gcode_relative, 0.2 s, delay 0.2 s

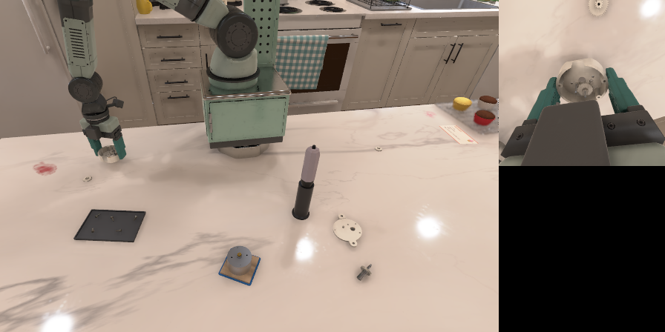R 49 -435 45, 0 0 -100, -37 -93 0, 70. Camera 847 -150 596, -76 16 -63, 19 98 2

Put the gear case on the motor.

G91 G1 X41.3 Y19.9 Z13.8 A-0.1 B0.0 C0.8 S55.0
